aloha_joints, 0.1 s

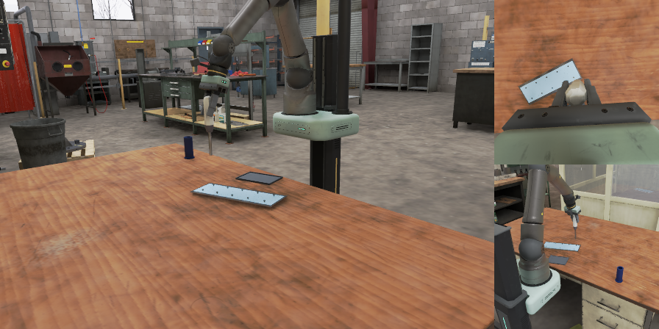R joints -26 27 -12 102 -1 32 18, 606 135 1024, 34 -2 -94, -3 -100 1, 30. Torso joints 556. Base. Camera 1337 1317 1209, -58 -77 -26, -79 61 -3
[-0.446, 0.471, -0.217, 1.784, -0.015, 0.559, 0.312, 0.27, 0.556, 0.000, 0.000, 0.000]

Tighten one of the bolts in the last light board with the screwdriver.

[-0.471, 0.529, -0.203, 1.736, -0.011, 0.547, 0.333, 0.00, 0.556, 0.000, 0.000, 0.000]
